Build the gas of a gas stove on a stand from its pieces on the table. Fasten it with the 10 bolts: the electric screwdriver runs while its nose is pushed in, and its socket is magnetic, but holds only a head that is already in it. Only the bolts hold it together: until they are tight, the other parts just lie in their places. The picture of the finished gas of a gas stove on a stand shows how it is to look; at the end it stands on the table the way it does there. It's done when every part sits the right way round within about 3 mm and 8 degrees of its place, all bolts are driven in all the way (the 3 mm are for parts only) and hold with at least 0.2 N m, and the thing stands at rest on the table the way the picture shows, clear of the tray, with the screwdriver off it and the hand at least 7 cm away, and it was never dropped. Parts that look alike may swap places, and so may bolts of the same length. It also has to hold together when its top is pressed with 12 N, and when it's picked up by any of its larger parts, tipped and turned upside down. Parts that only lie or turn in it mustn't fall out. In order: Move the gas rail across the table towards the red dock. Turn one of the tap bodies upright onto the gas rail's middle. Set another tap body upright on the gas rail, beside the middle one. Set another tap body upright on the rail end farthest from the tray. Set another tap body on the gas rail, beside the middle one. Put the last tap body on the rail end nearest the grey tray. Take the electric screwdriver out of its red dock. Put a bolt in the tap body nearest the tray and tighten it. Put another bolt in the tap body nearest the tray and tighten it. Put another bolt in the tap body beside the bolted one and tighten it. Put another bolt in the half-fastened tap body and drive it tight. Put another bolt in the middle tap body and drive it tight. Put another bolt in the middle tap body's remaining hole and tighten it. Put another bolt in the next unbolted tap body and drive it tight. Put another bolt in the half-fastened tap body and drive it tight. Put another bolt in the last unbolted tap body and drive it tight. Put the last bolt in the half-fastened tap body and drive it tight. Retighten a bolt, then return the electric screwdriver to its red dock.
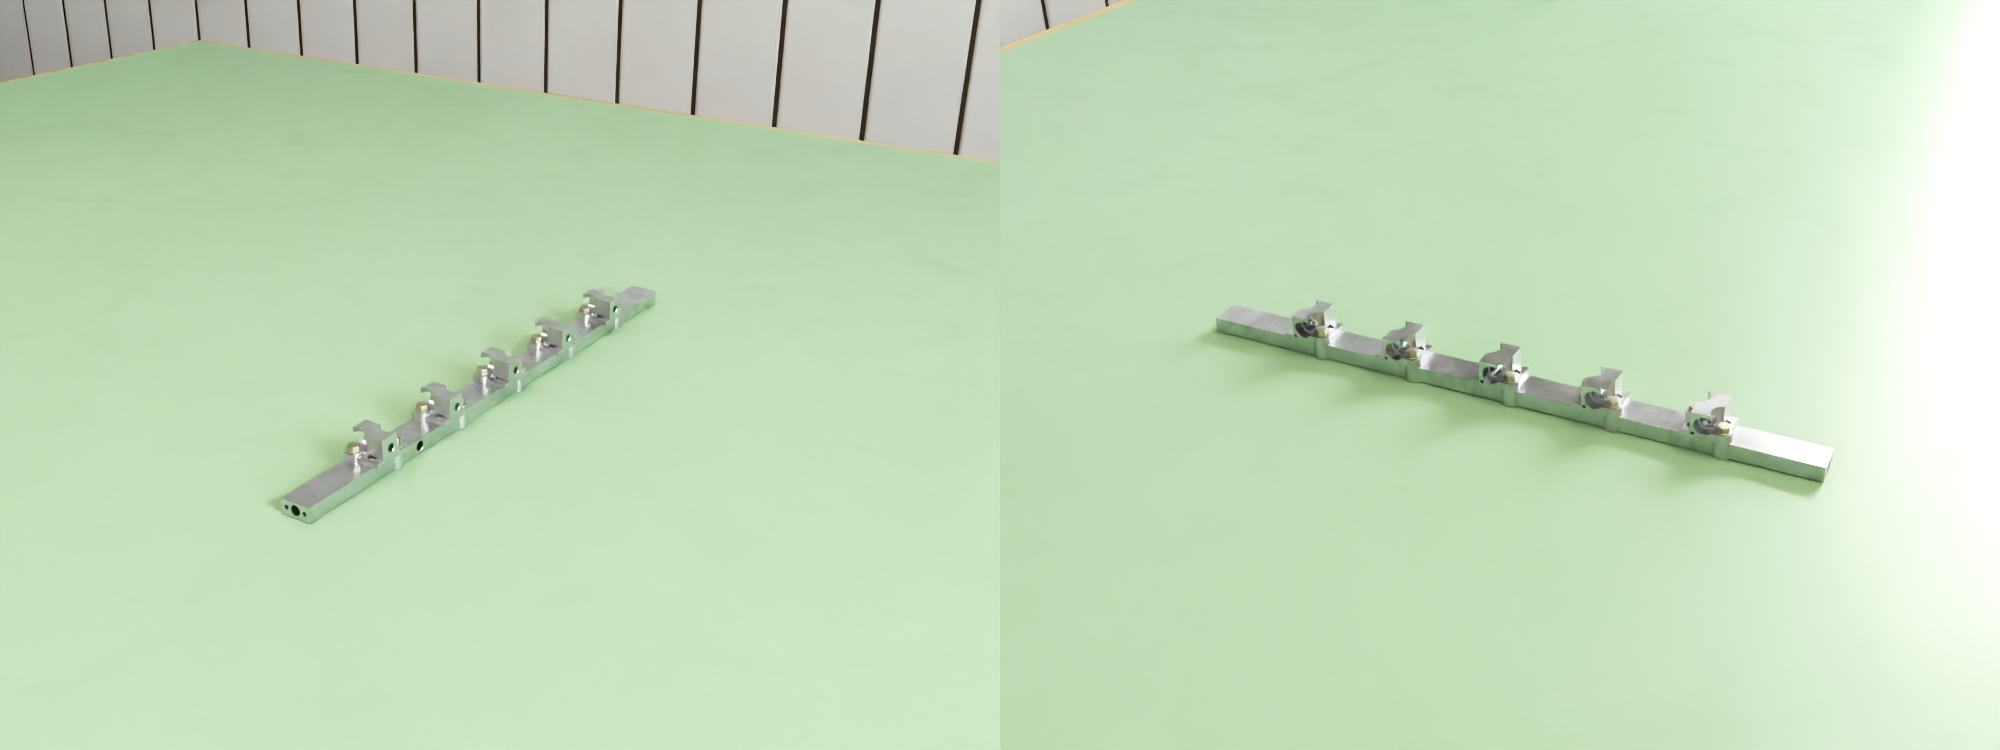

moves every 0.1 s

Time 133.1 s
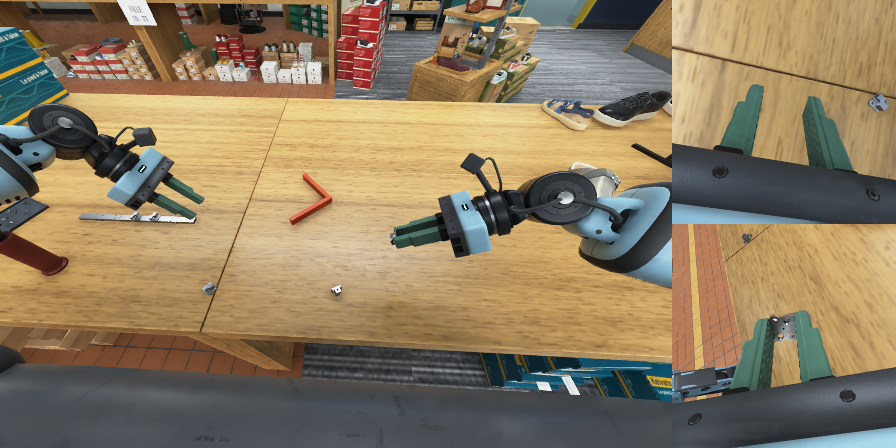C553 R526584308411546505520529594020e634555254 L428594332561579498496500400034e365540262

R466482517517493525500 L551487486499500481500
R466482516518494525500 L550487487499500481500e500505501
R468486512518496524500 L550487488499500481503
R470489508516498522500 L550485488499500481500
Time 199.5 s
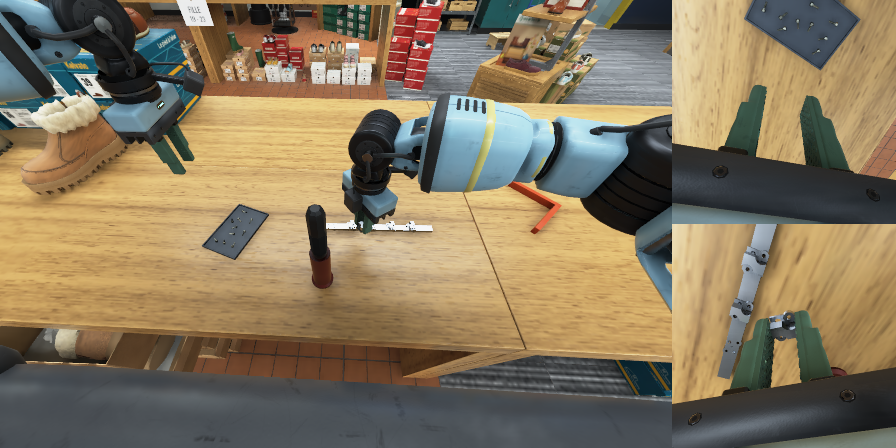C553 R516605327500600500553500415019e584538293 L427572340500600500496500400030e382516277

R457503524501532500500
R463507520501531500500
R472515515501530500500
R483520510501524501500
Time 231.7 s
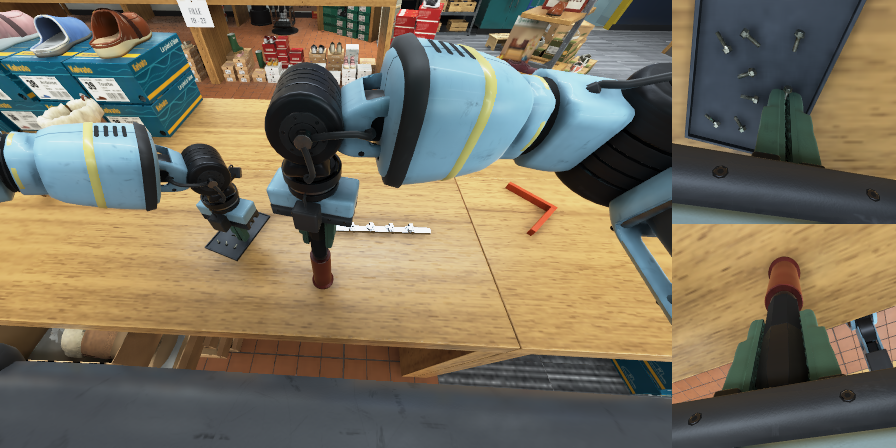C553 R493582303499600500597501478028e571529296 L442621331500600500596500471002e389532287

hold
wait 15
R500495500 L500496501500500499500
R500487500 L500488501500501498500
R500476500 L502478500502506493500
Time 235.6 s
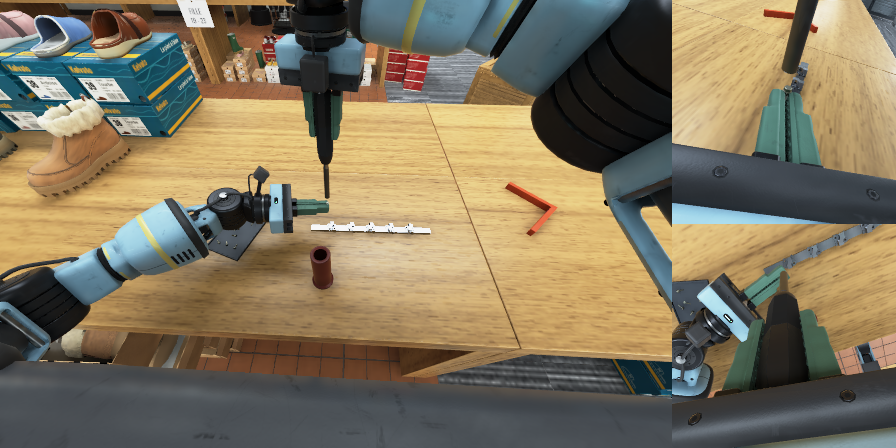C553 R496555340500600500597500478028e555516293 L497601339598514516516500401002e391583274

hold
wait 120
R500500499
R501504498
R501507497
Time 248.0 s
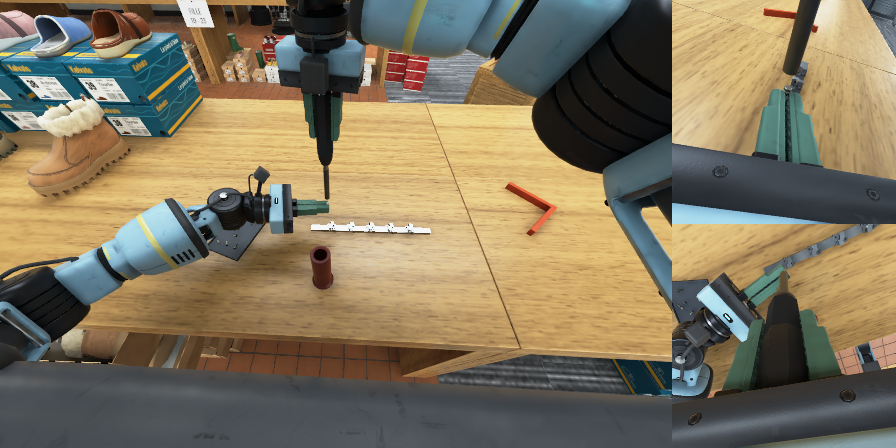C553 R496556340500600500597500478028e556517293 L497601339598514516516500401002e391583274

R501507498
R500506499 L500499500
R500505499
R500504499
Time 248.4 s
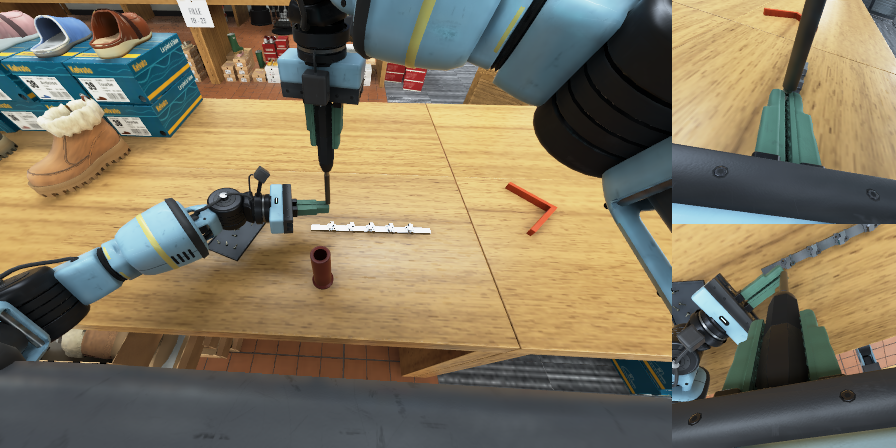C553 R496559339500600500597500478028e557518294 L497601339598514516516500401002e391583274

R501505500
R501506500
R500506500 L501497500501500497500
R500505500 L501496500501500495500
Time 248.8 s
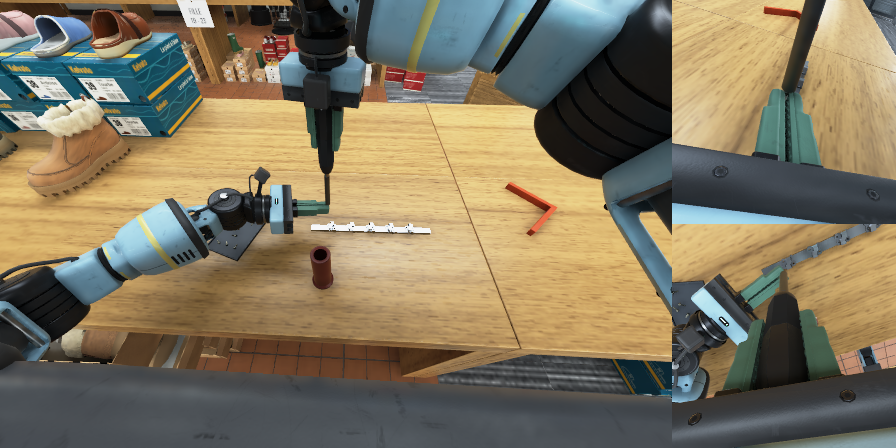C553 R496560339499600500597501478028e558519294 L497601339598514516516500401002e391583274

L501497500501500494500
L501497500501500494500
L501497500501500494500
L501497500501500495500
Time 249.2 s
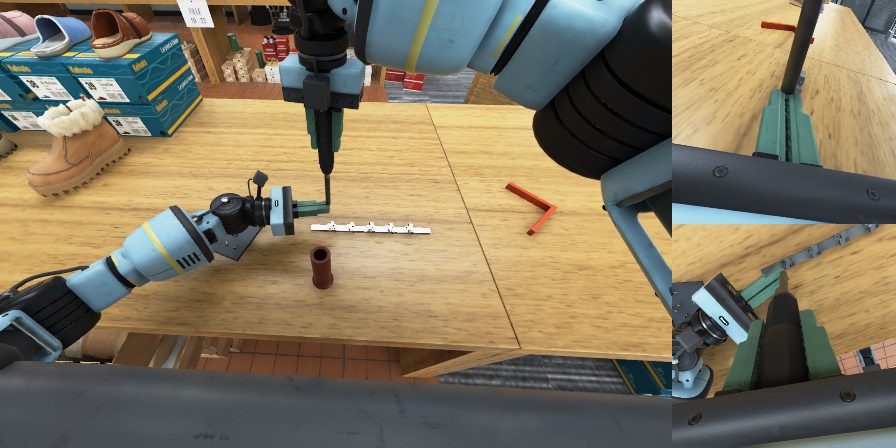C553 R496561339500600500597500478028e558519294 L497601339599506516516500401002e394588272

hold
L500497500
hold
R500502500
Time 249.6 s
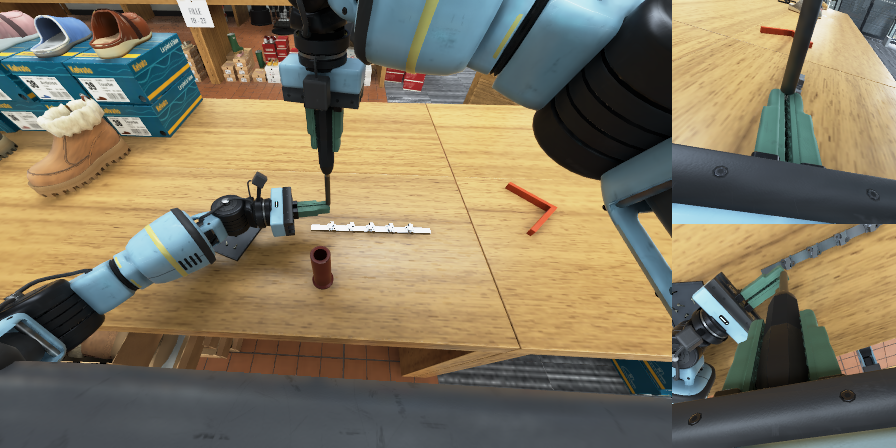C553 R496560339500600500597500478028e558519294 L497601339599505516516500401002e394588272

R500500499
R500498499
R500498499
hold
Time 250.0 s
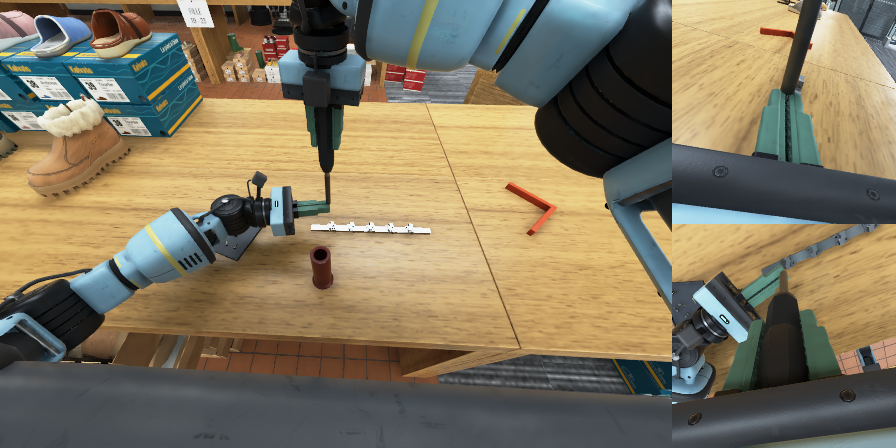C553 R496559339500600500597500478028e558518294 L497600339599504516516500401002e394588272

hold
hold
R501500500
hold
hold
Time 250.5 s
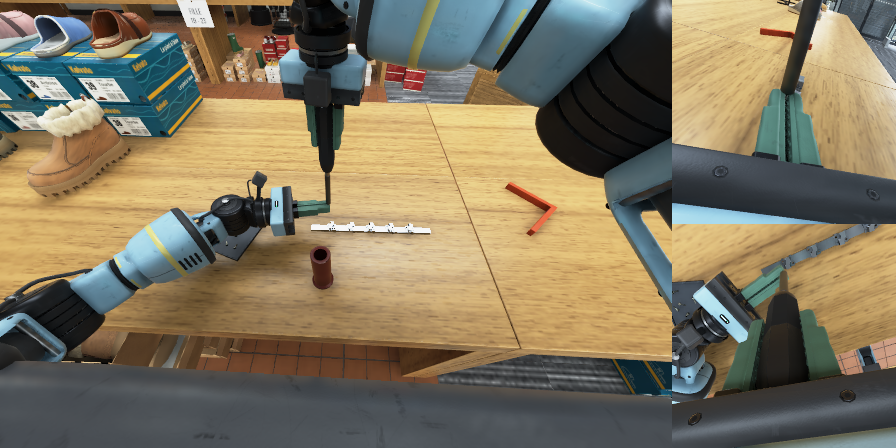C553 R497559339499600500597501478028e558518294 L497600339599504516516500401002e394588272

hold
R500500499
hold
hold
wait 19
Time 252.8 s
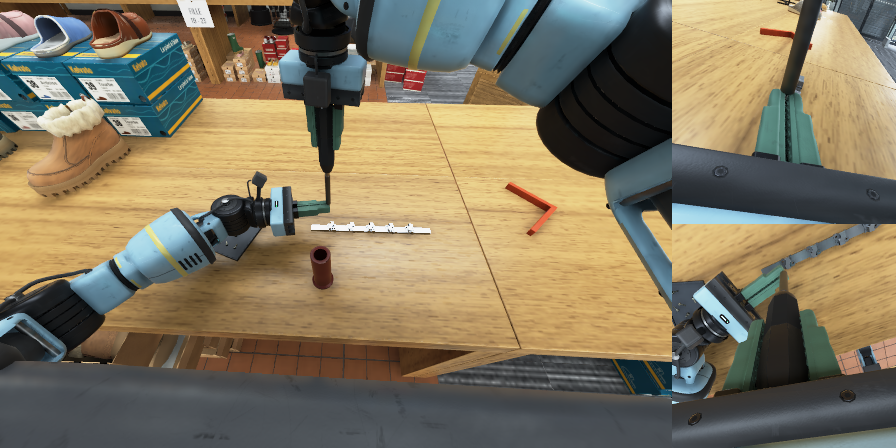C553 R497559339499600500597501478028e558518294 L497601339599504516516500401002e394589272

L500500500500500500515
L500500500500500500507
hold
hold
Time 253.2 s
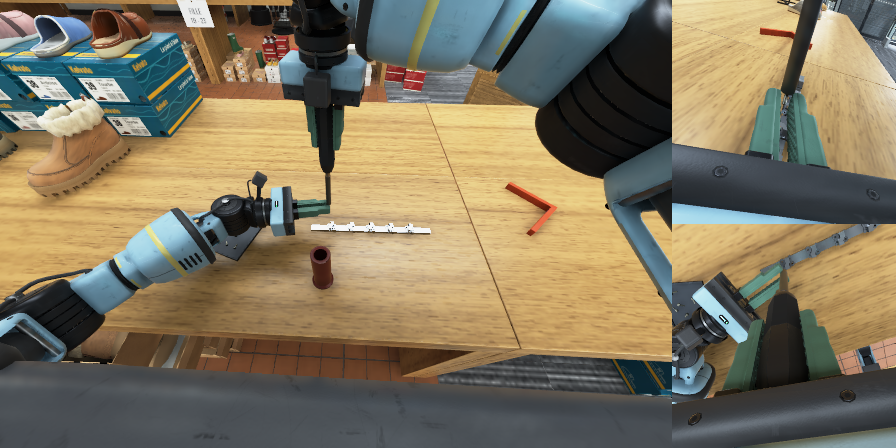C553 R497560339500600500597500478028e558518294 L497601339599504516516500401008e394588272

L498500500
L492502499500500502500
L487505498500501506515
L487510497499503514500e485474509
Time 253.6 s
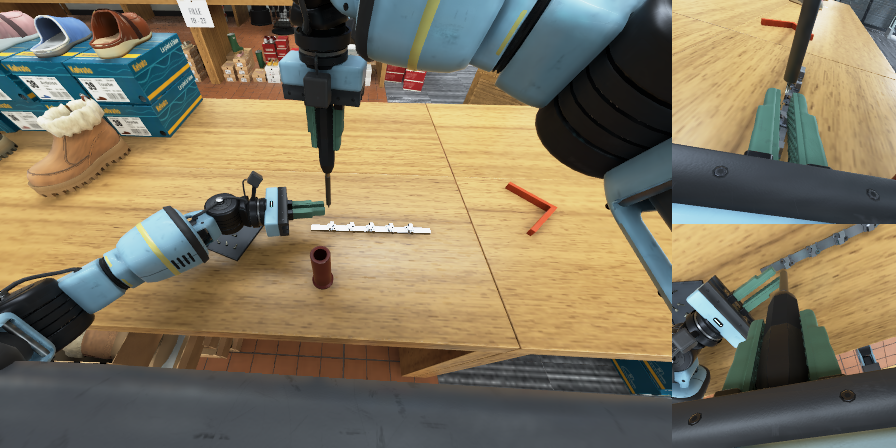C553 R497560339500600500597500478028e558518294 L493602339598511514514501401016e392586271

L489516498498505521520
L491520499498507525500
R500501500 L494523500498507527500
R500507501 L497522500498507527500
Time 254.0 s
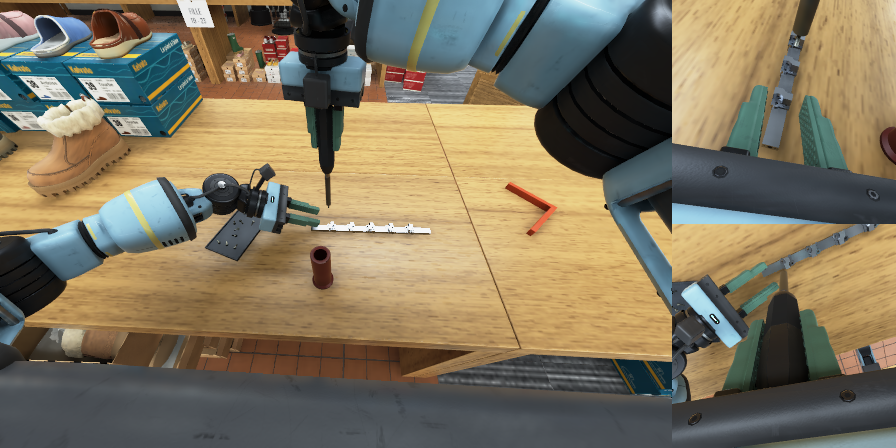C553 R496560339500600500597500478028e558518294 L490611338588547505504501400028e389571280

R500515501 L498521499499507524500
R500524501 L498517500499505519500
R499529502 L498514500499503513500
R499526501499500500500 L499511499
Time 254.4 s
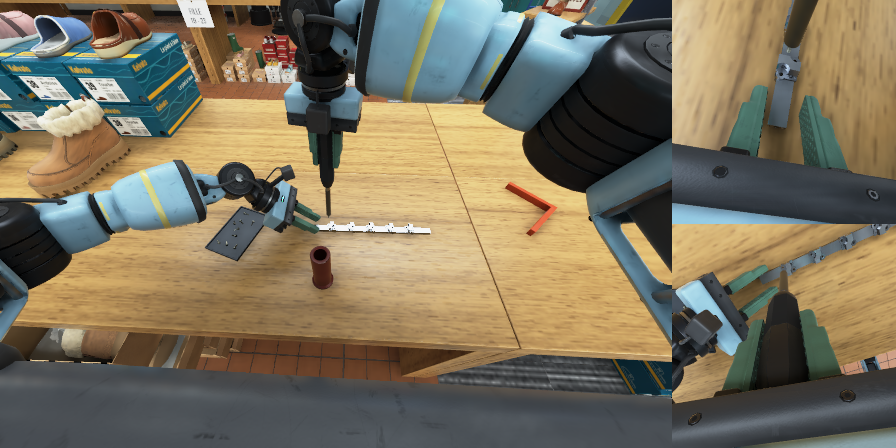C553 R496571339500600500597500478028e559524295 L489618338574567498498500400028e394562287

R499519500 L500509499500501502500
R499514499 L500505499
R500510499 L500501499500500500472
R500505500
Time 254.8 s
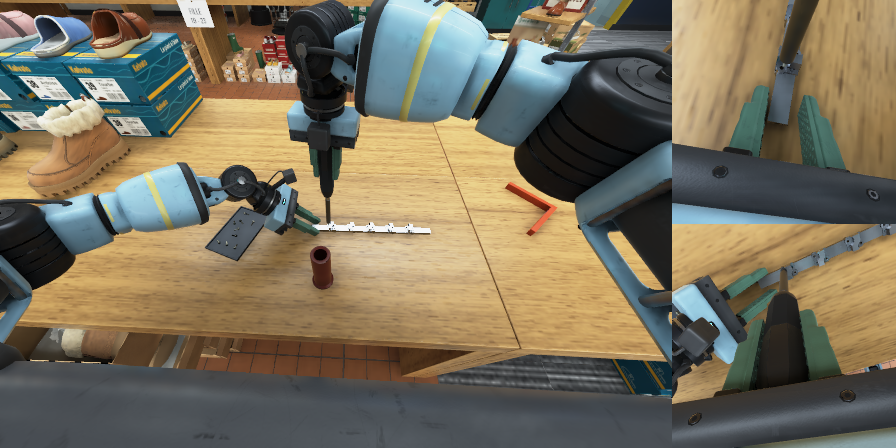C553 R496577339500600499597500478028e559527296 L489620338574567498497500400019e395563288

hold
hold
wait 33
R500499499
hold
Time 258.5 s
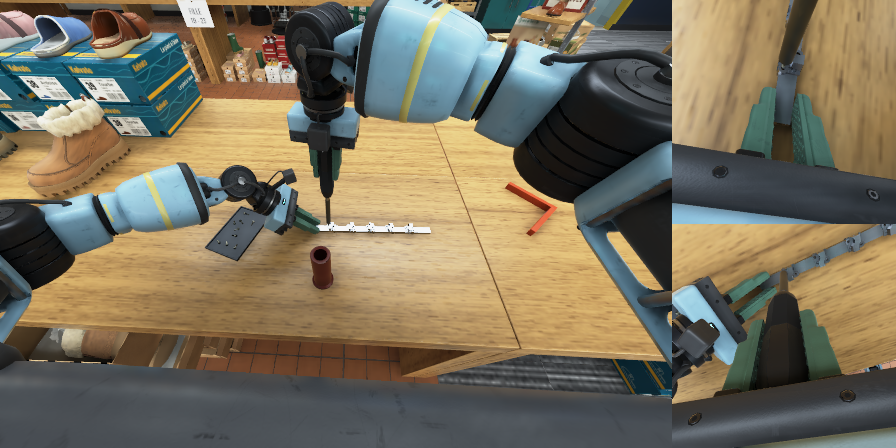C553 R496577339500600499597500478028e559528296 L489620338574567498497500400015e395563288

R500500499
R500501499
R501502500
R501503500
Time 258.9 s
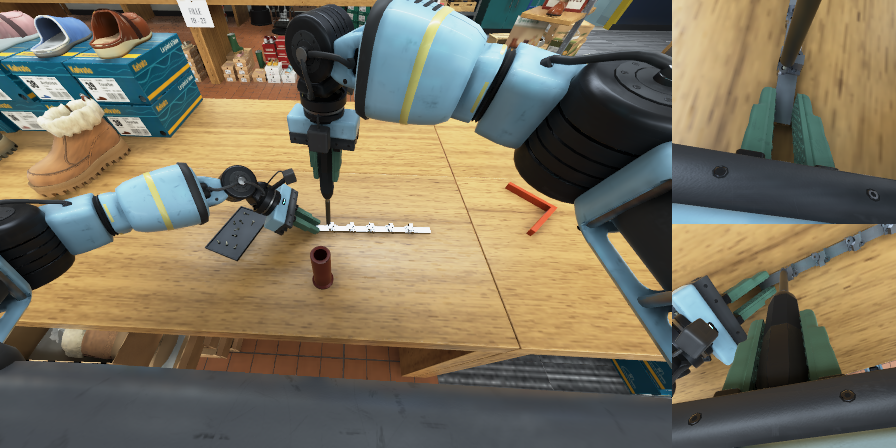C553 R496578339500600499597500478028e560528296 L489620338574567498497500400015e395563288

R500504500
R500504500
R500503500
R500503499
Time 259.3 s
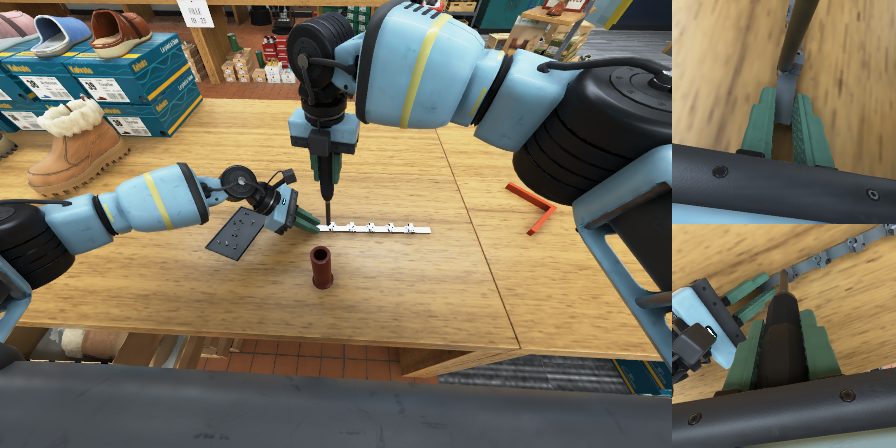C553 R496580339499600499597500478028e560529296 L489620338574567498497500400015e395563288

hold
R500499500 L500500500
hold
hold
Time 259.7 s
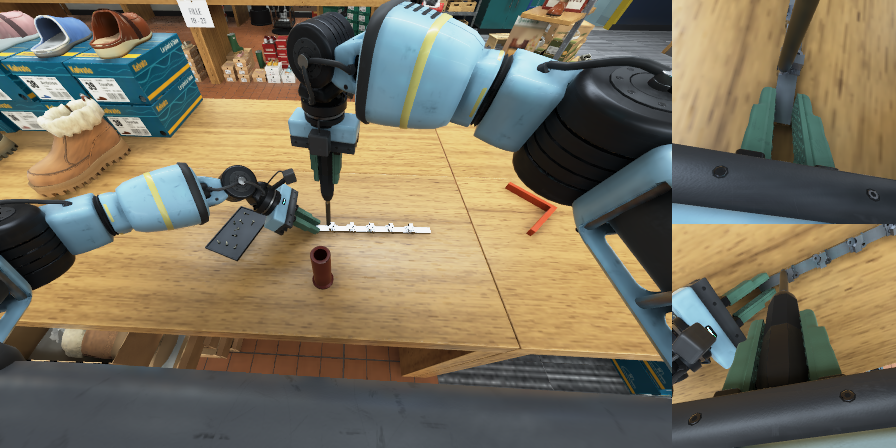C553 R496580339500600499597500478028e560529296 L489620338574567498497500400015e395563288

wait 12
R500501500
R500504500
R500506499
R501506499
R501505500
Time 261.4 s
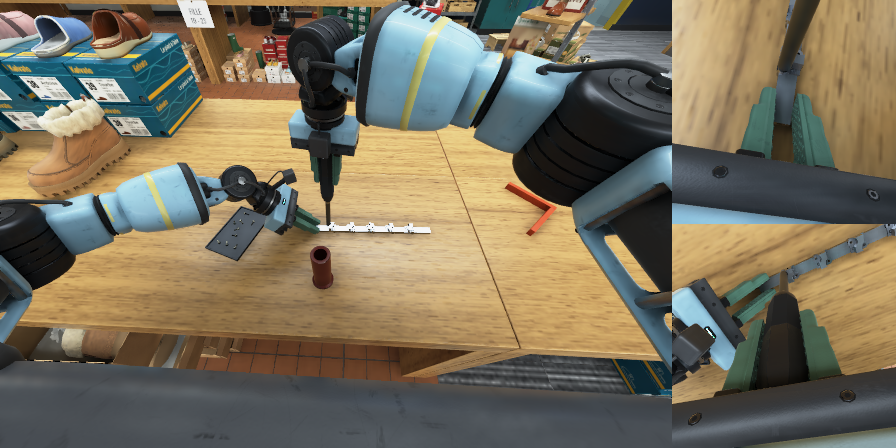C553 R496580339499600500597501478028e560529296 L489620338574567498497500400015e395563288

R500505500
R500506500
hold
hold
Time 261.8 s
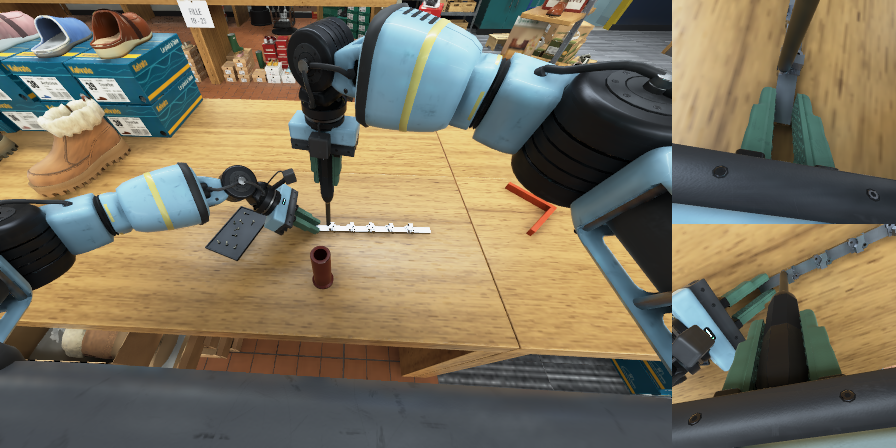C553 R496581339500600499597500478028e560529296 L489620338574567498497500400015e395563288

R500506500
hold
hold
R501506500
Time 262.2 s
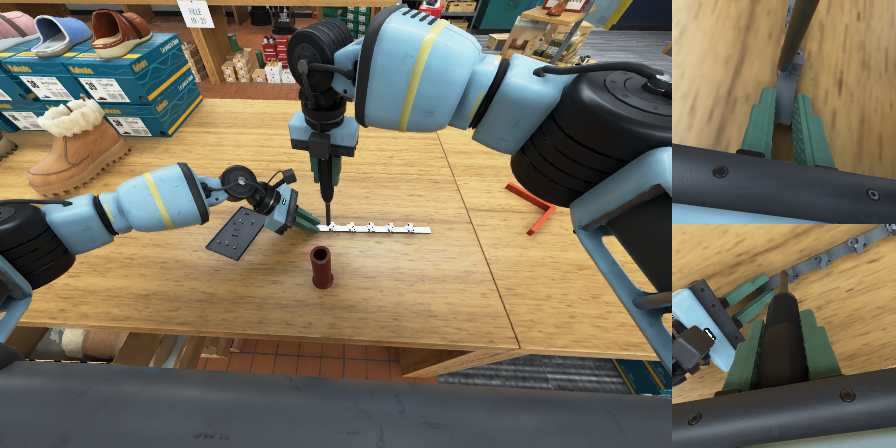C553 R496581339500600499597500478028e560530296 L489620338574567498497500400015e395563288

hold
hold
R500507500
hold
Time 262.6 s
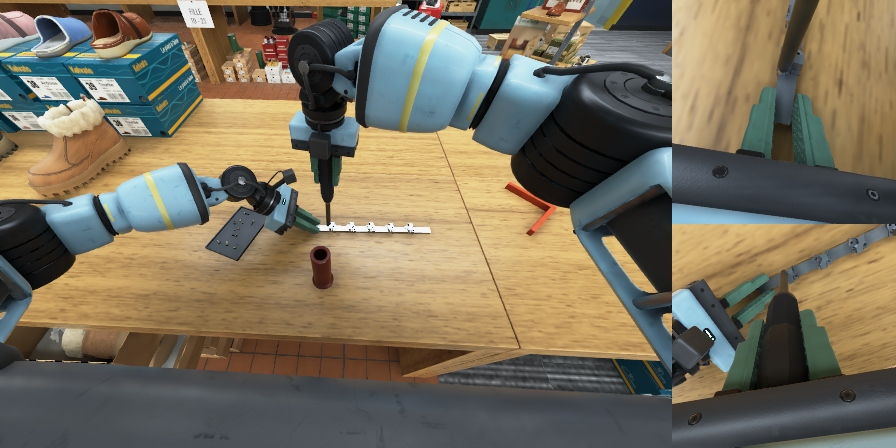C553 R496581339500600499597500478028e560530296 L489620338574567498497500400015e395563288

hold
hold
hold
hold
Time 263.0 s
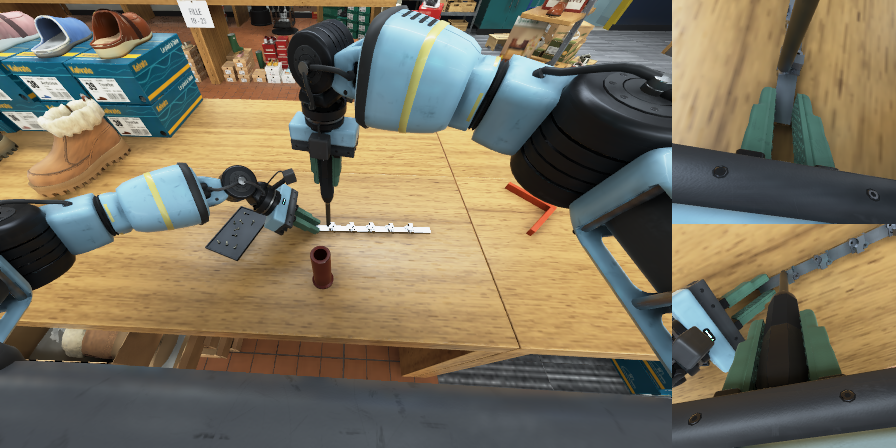C553 R496581339500600499597500478028e560530296 L489620338574567498497500400015e395563288

hold
hold
hold
hold
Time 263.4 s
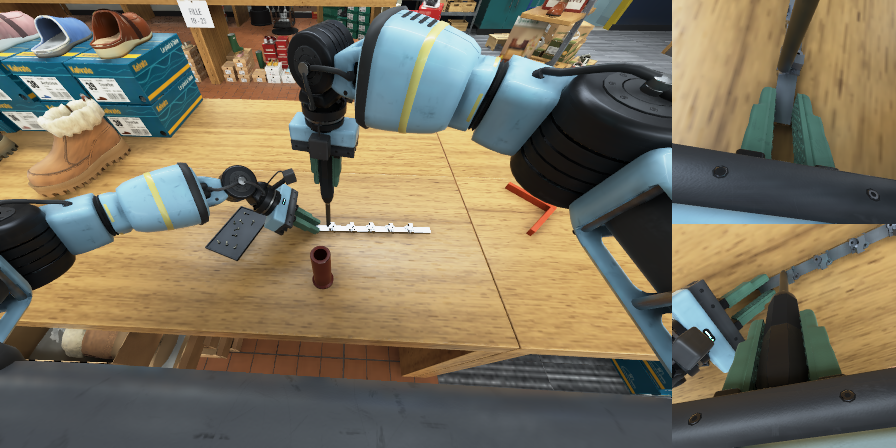C553 R496582339500600499597500478028e560530296 L489620338574567498497500400015e395563288

R501506500
hold
R500507500
hold
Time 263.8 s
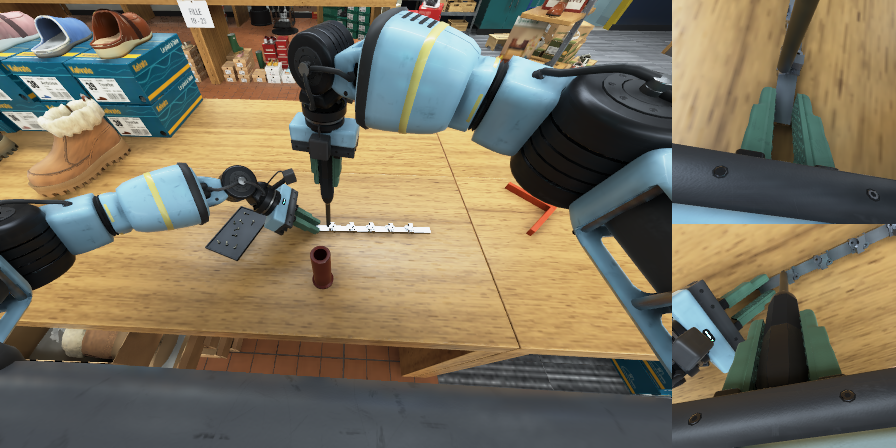C553 R496582339500600499597500478028e560530296 L489620338574567498497500400015e395563288

hold
R501506500
hold
hold
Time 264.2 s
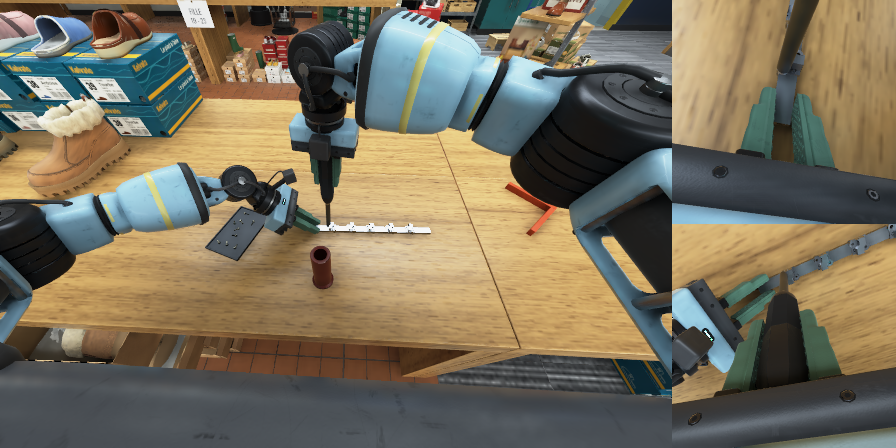C553 R496582339500600499598500479028e560530296 L489620338574567498497500400015e395563288

R501507500
hold
hold
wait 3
Re501516502
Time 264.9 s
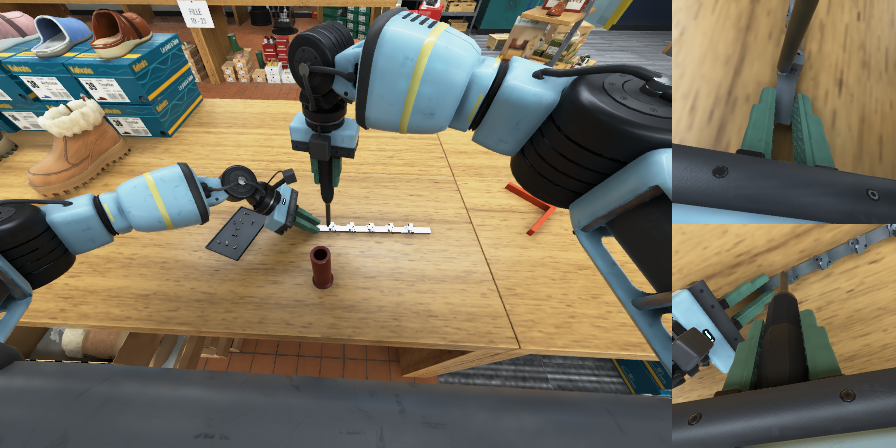C553 R496582339499600499597500478028e560530296 L489620338574567498497500400015e395563288

Le500500500
hold
R501506500
hold
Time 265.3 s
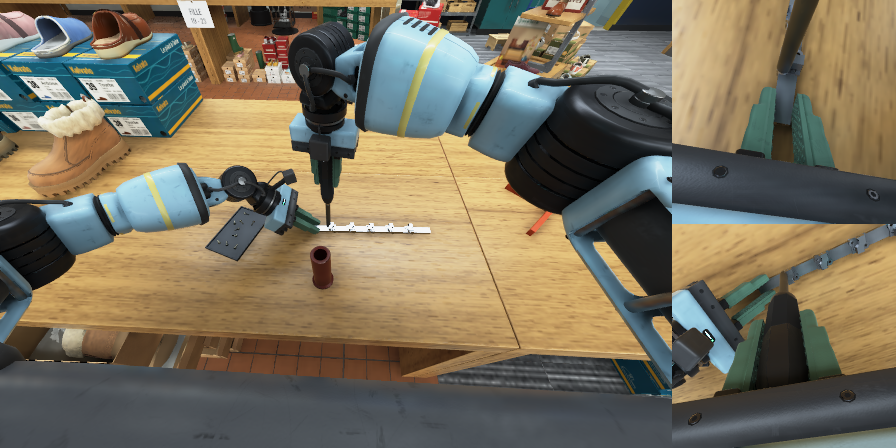C553 R496582339499600499597500478028e560532296 L489620338574567498497500400015e395563288

R500506500
R500505500
R500500500
R500493499
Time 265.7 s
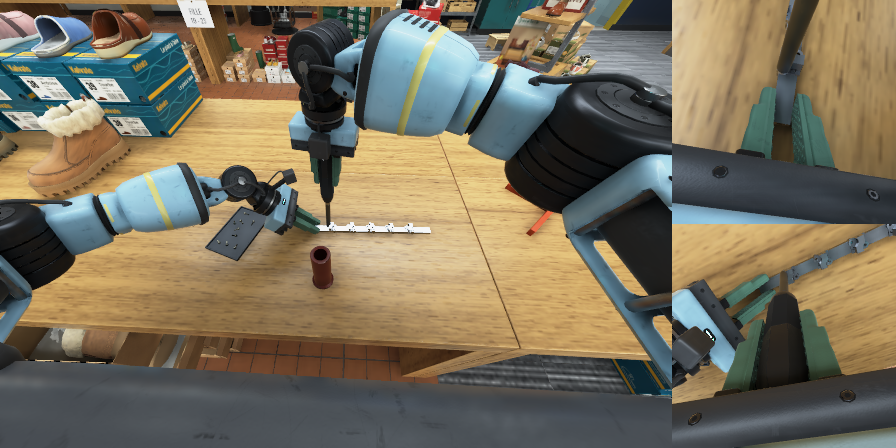C553 R496581339500600499597500478028e560532296 L489620338574567498497500400015e395563288

R500488499
R501480499 L500500500500500500515
R501469499 L500500500500500500513
R501460499 L499498500500499500500
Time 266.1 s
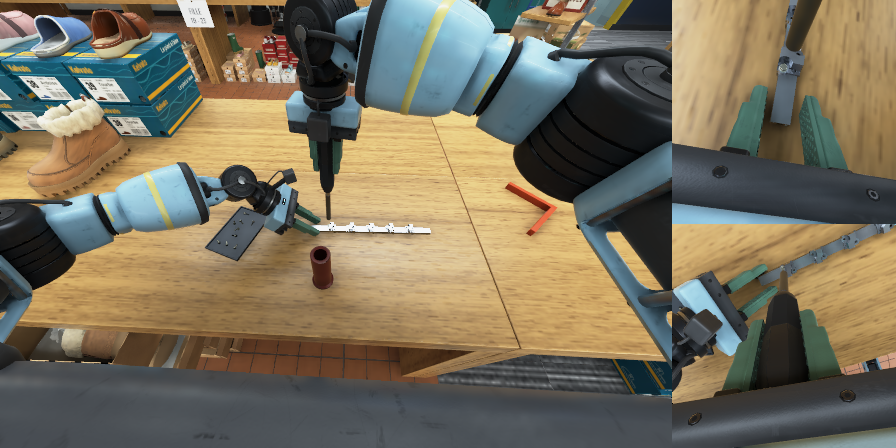C553 R496571339500600499597500478028e560528296 L489620338574567498497500400028e395563288

R504455497 L498491500499499501500
R507457496 L495483501497497503497
R511471494 L492477501492491508500
R510485494 L487475501487486513497
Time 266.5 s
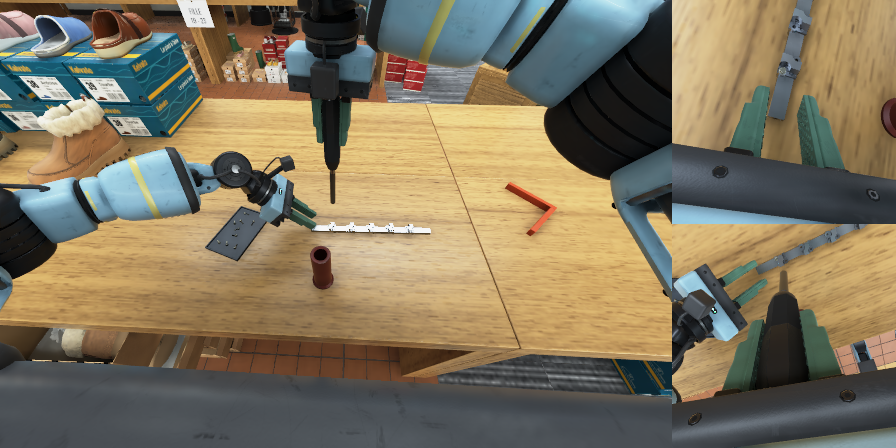C553 R500556337500600499598500478028e561519294 L486612338568573499507492401022e393557288

R506494496 L479480502485483516500
R502498499 L471488502486481516497
L465493501487480516500
L463496502488479516497
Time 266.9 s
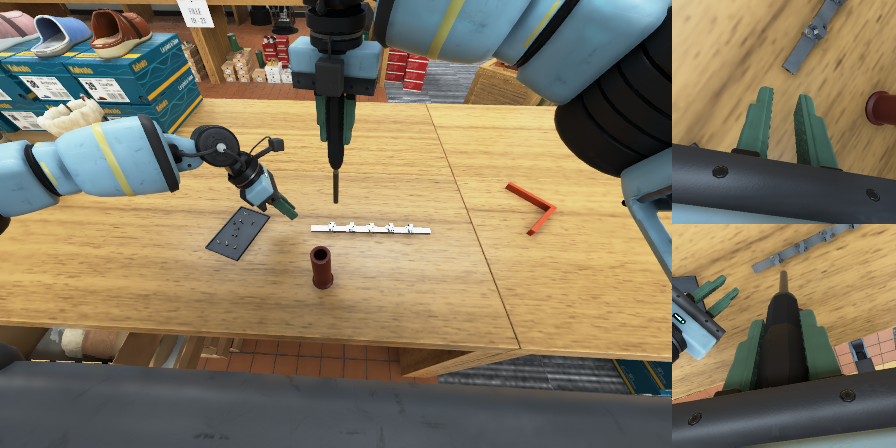C553 R501555336500600499597500478028e563518294 L473607339549587499539477411016e391544289

L462497502489479516500e496476498
L461499501491479516500
L461501501492478517500
L462503501493477517494
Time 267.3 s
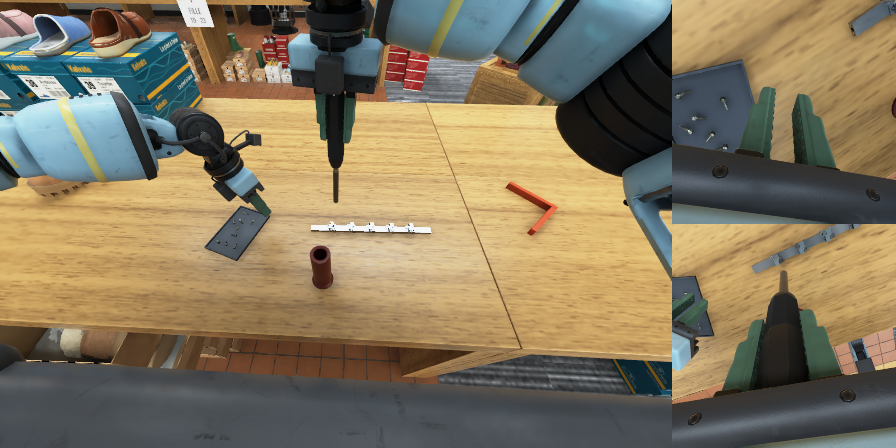C553 R501554336500600499597500478028e563518294 L456606340527596500571480433011e389534287

L465505501495477516500
L470509501496477515500
L480517500498478515500
L490522500499482513500
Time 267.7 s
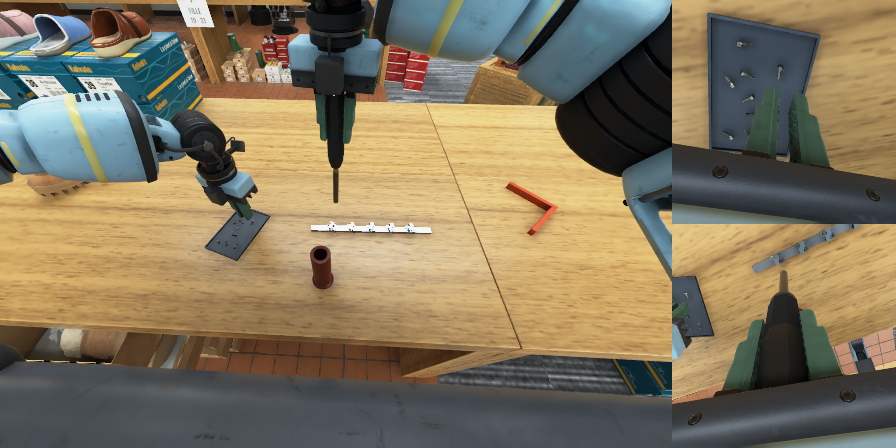C553 R501554336500600499597500478028e563518294 L445611340504600500592496461010e390531288

L497519500500489508500
L499513500500495503503
L500507499
L500502500
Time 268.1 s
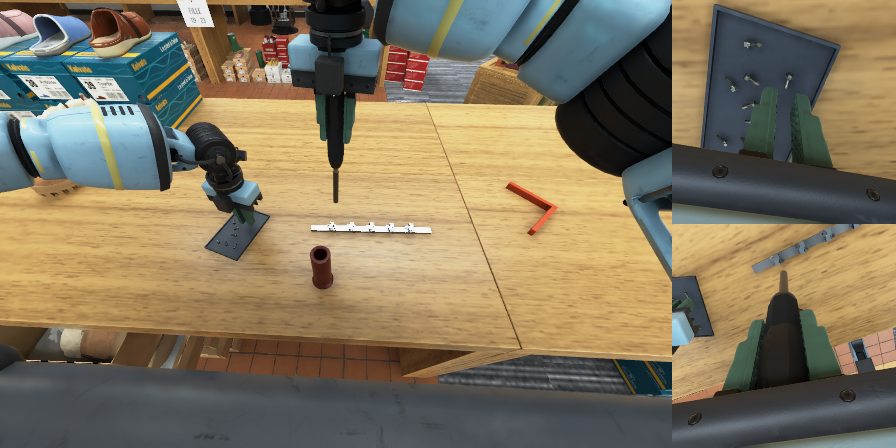C553 R501554336500600499597500478028e563518294 L444616340500600500595500468013e393533290

L501500500500500500496
hold
L500499500
hold
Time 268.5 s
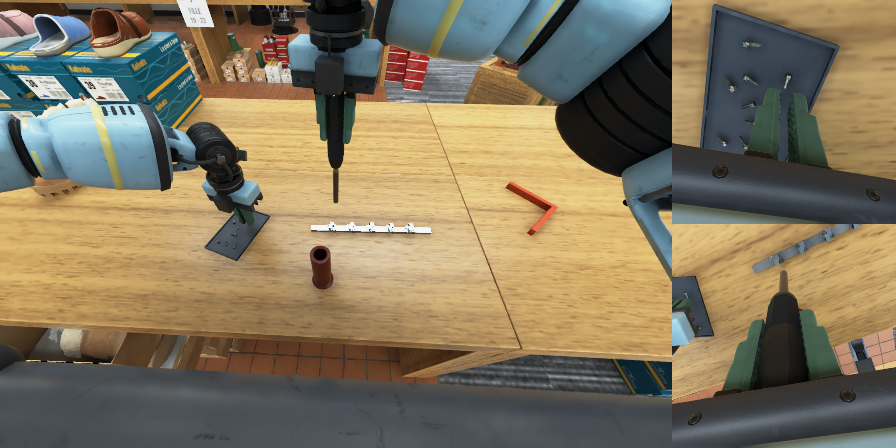C553 R501554336500600499597500478028e562518294 L444616340500600500595500468009e393533290

hold
L500500500
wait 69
L500505500500501500500
L501511501500502500500
L501512501e505503503
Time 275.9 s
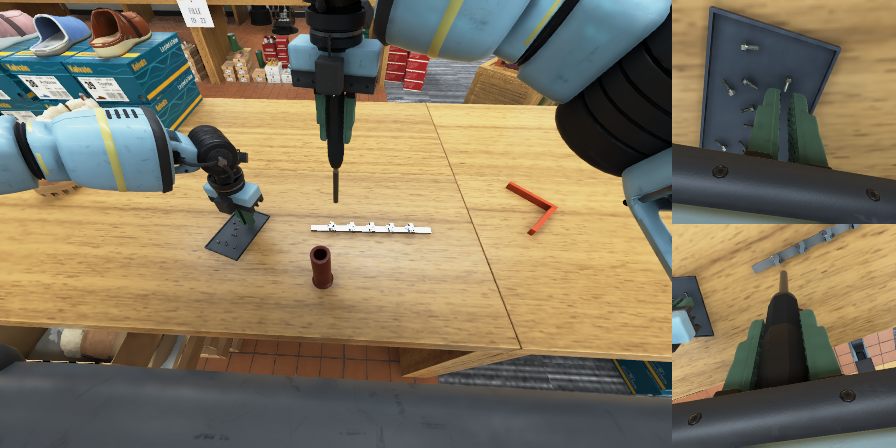C553 R501554336500600499597500478028e563518294 L444618340500600500594500467009e394534290

L500509501
L500505501
hold
L500500500
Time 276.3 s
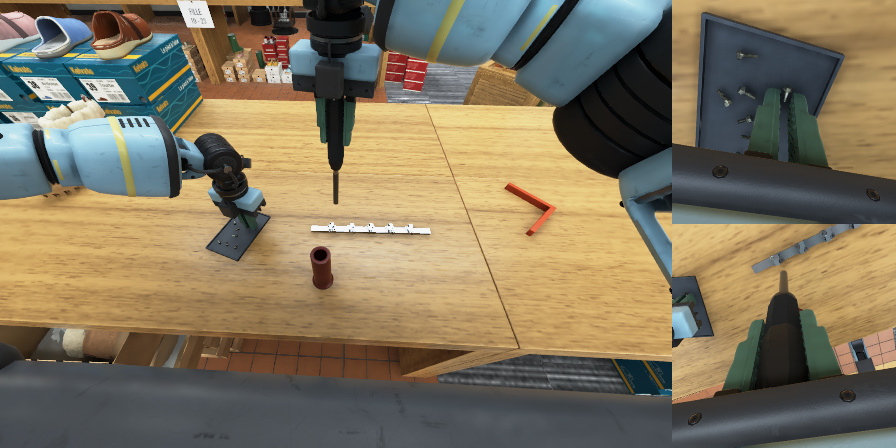C553 R501556336500600499597500478028e563519294 L444622341500600500594500467009e395536291

L500500499500500500491
hold
hold
hold
